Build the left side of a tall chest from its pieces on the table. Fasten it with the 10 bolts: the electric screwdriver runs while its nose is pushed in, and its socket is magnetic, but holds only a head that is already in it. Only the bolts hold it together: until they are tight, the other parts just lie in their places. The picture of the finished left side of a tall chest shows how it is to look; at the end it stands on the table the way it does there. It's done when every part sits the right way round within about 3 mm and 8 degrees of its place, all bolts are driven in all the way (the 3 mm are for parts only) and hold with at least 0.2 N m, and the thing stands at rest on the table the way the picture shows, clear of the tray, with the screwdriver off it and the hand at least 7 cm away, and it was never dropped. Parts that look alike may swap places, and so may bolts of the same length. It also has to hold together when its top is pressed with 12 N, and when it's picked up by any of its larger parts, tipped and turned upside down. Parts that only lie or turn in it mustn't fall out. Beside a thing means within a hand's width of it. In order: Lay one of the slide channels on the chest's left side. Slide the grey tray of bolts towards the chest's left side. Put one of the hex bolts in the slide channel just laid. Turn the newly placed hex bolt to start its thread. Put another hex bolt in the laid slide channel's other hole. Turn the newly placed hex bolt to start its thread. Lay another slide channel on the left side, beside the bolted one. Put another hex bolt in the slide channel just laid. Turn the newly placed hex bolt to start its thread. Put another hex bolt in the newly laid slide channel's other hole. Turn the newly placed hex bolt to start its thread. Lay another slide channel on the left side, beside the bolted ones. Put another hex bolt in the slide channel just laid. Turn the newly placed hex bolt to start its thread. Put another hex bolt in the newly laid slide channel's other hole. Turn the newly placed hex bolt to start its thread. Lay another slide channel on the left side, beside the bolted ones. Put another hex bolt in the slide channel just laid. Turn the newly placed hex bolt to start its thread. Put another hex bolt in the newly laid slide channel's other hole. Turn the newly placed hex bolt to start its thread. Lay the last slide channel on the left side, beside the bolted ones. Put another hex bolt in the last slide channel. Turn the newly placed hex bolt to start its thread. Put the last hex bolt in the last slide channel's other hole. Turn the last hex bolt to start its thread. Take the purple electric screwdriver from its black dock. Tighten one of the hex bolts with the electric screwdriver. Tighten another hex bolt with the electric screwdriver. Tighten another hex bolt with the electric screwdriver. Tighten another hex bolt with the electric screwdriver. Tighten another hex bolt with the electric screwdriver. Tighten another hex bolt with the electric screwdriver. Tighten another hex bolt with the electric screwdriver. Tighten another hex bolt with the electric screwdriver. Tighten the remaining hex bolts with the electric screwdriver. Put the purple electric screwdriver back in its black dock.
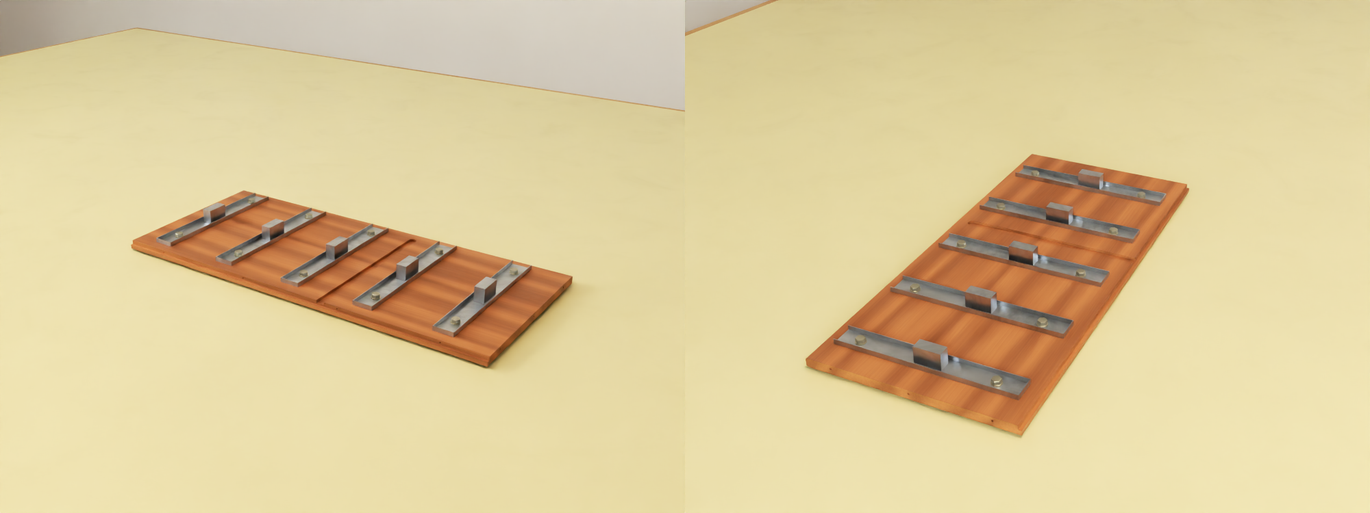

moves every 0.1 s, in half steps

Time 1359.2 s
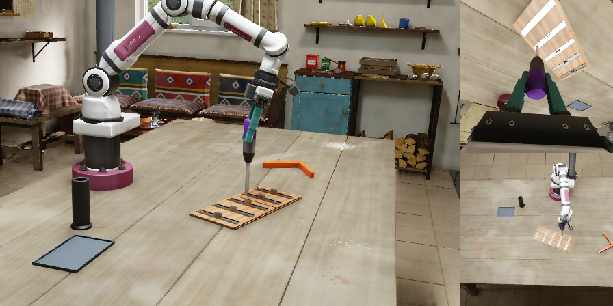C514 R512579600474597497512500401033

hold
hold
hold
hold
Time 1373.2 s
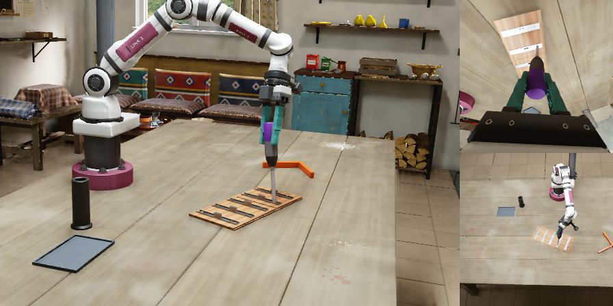C514 R525578590492595469559479422033

R480504526483500488500
R483502524484500490500
R483502524487500491500
R482504522488502490500
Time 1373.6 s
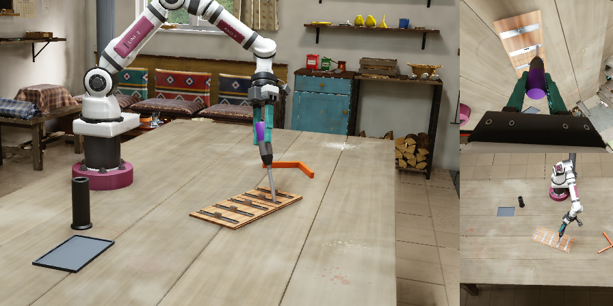C514 R522580595501590457556463426033

R482504518491500491500
R488504513492500493500
hold
hold
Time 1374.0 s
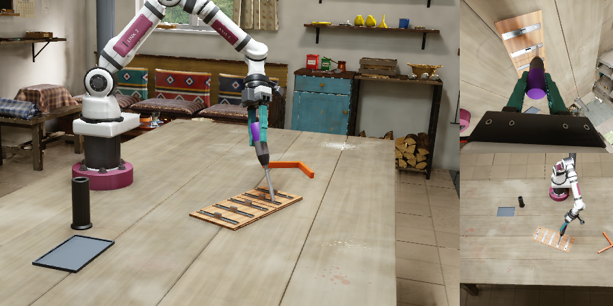C514 R520580597505588453554458427033

hold
R498500501499500498500
hold
hold
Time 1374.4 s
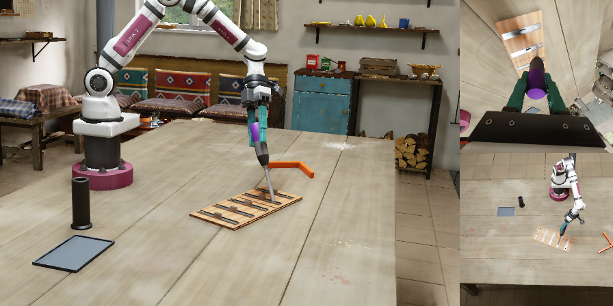C514 R520581597505588453554458427033

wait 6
R500496500
R500494500
R504490500501498502500
R516482505504492507500
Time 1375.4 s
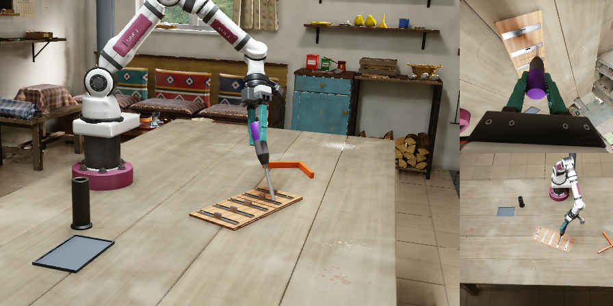C514 R520580597505588453555458427033

R530476507507484514500
R538478501510474520500
R544482494514468522500
R546486488516464523500
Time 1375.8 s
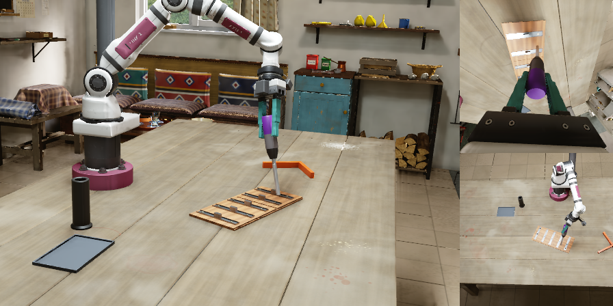C514 R528575598499592461572474436033

R549492486516462523500
R545496491514466520500
R539500494514470515500
R536504495513476512500
